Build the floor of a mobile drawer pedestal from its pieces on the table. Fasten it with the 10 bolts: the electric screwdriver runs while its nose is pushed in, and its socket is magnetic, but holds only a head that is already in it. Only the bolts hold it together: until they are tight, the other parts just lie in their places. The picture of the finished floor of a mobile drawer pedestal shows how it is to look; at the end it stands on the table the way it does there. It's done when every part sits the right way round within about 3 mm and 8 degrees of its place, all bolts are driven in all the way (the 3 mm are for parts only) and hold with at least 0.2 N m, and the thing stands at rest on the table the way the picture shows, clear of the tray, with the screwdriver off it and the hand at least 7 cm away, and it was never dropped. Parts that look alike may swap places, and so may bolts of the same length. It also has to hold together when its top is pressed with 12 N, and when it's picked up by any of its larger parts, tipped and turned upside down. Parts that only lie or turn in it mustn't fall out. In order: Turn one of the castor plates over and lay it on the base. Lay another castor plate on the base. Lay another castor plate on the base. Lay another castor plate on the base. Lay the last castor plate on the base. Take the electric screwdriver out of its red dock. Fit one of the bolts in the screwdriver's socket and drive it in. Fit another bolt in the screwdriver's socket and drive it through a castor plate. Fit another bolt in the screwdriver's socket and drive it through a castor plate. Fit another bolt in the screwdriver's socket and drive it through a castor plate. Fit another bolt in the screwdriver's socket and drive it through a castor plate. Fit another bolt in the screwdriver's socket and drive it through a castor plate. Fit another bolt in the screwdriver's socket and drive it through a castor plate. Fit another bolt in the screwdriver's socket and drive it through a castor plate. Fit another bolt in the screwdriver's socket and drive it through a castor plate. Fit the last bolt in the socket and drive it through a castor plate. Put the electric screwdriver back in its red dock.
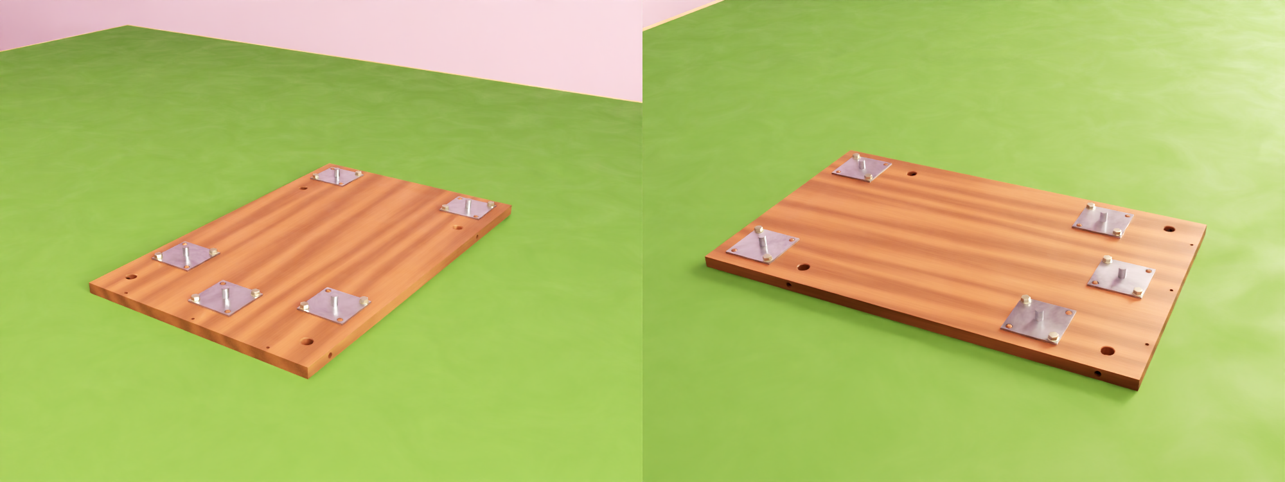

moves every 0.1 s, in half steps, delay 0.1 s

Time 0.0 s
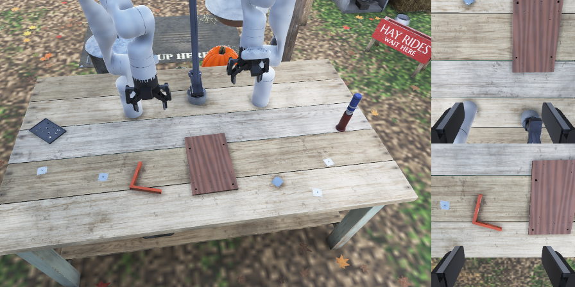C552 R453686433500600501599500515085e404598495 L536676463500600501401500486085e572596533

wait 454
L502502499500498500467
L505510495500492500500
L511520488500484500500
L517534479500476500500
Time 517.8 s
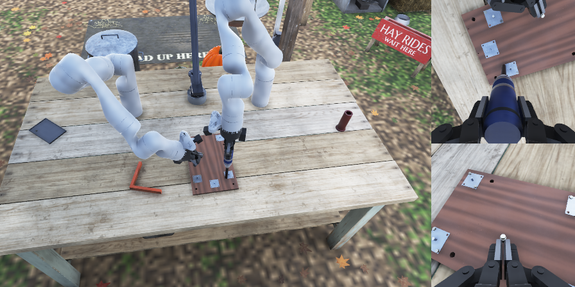C552 R494758438553574543552512416002e401646427 L523725418501600499516501599034e521621494

R540524501495490489500
R518524499493492491500
R504522501495494491500
R498516499
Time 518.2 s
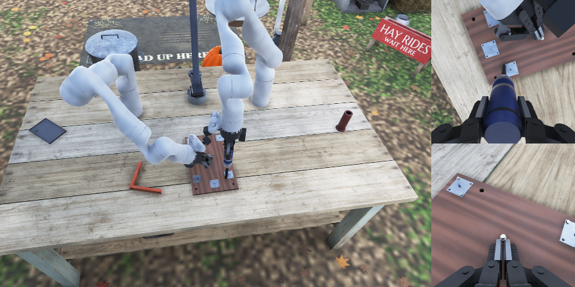C552 R505763438555571544560503420002e406654423 L523725418502600499516501599034e521622494

R498514501
R501508502
R499508502
R498506501500498500500
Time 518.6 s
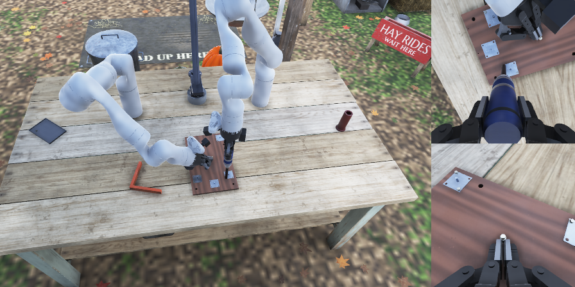C552 R505767439557570544561500421002e404657421 L523725418501600499515501599034e521622494

R498506501
hold
hold
hold
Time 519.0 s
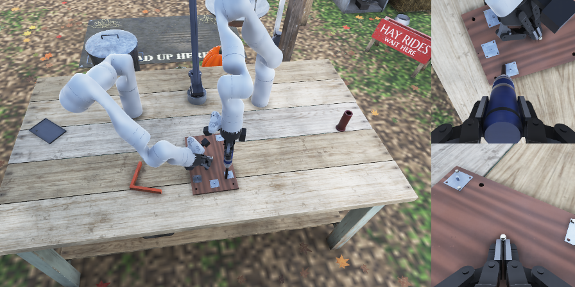C552 R505767439556570544562499422002e404658421 L523725418501600499516501599034e521622494

hold
hold
hold
hold
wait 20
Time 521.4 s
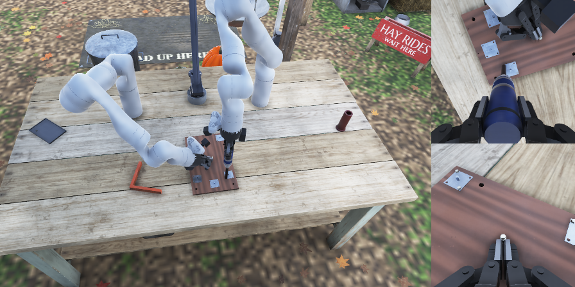C552 R505767439557570544562499422002e404658421 L523725418501600499516501599034e521622494

hold
hold
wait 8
L501498502
L499484504499502502500
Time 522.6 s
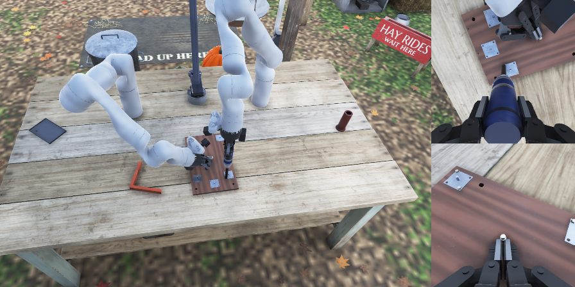C552 R505767439557570544562499422002e404658421 L523725418501600499516501599034e521622494

L501464510497510503500
L504444520497520505500e524468535
L507440533494528508500
L505452553492538509500
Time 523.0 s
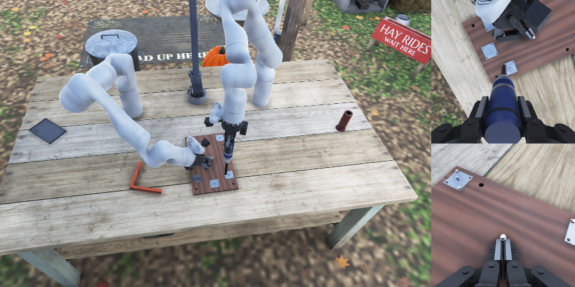C552 R505767439556570544562499422002e404658421 L523717421498600496526504597034e524617498

R498498501 L501452562486548510500
R498490501 L503458568484552511500
R501482502 L504462572482554511500
R502478501 L501464575479556508500
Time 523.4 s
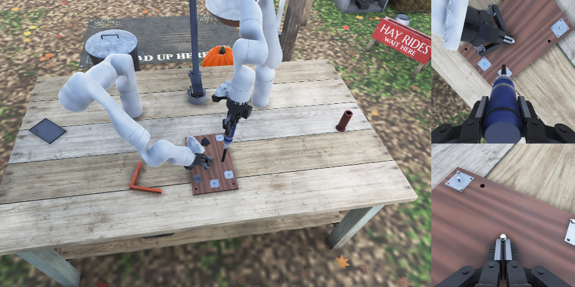C552 R504766439556570544562500422002e404657421 L524708434487599488557517581034e539604515

R501480502 L500470573479556506500
R499478498 L500476566479552506500
R499480498 L498490557479546506500
R501480498 L496502543481540506500
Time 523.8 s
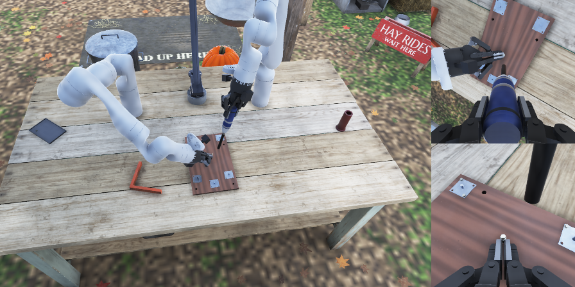C552 R505761439556570544562500422002e403653423 L524703449476595480582531548034e562597532

R502482499 L501512525486530502500
R499484498 L503512510490520501500
R500492500 L502508501494510502500
hold
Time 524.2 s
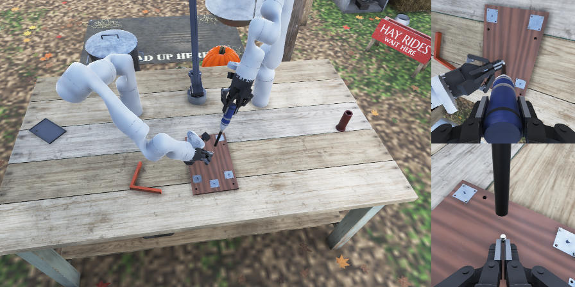C552 R505757439556570544562500422002e403651424 L523706454470593476590536527034e572596538

hold
L502498499
R498500501
hold
hold
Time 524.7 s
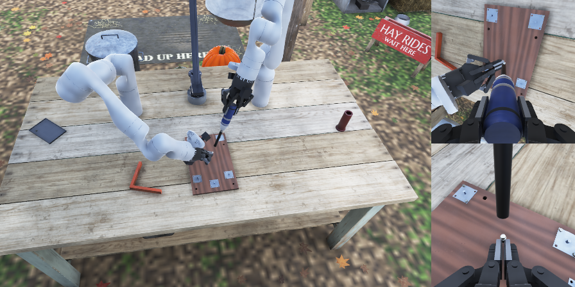C552 R505757439556570544562500422002e403651425 L524706453470592476589536527034e572596538

hold
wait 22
L498504501
L498510499
L497516497
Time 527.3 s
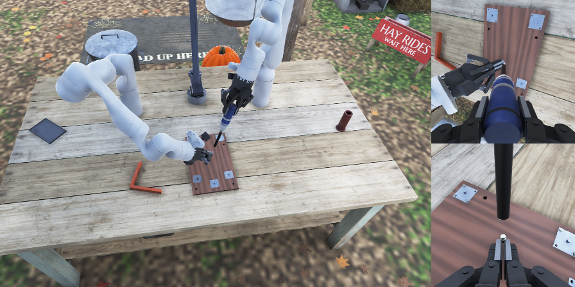C552 R505757439556570544562500422002e403651425 L523706453470592476589536527034e571596538

L496516493
L494516493
L495514495
L497510497
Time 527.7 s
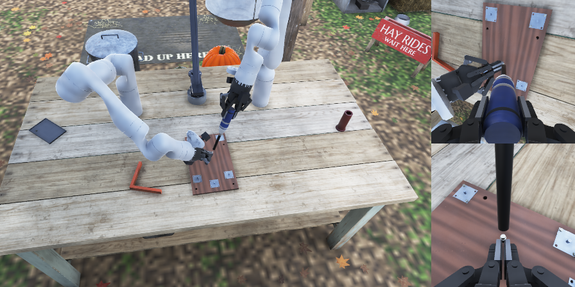C552 R505757439556570544562500422002e403651425 L522710452470592476589536527034e568596536

L498508501
R500498500 L498506501
L498504499
L499502498
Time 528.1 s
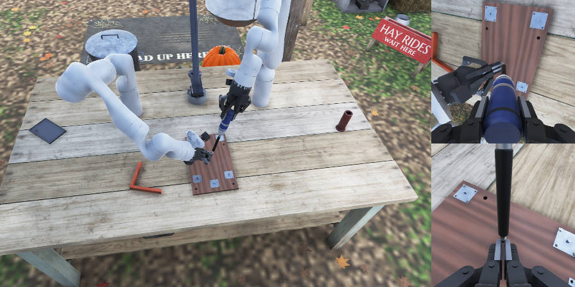C552 R505757439556570544562500422002e403651425 L522712452470592476589536527034e566596535

L499500498
L500500500
L498500501
L498500501
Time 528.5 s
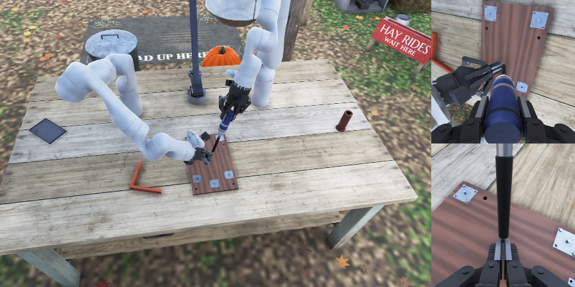C552 R505757439556570544562500422002e403650425 L522713452470592476589536527034e565597534

hold
L500500500503490503500
L500502500508476506500
L500500500513462509500
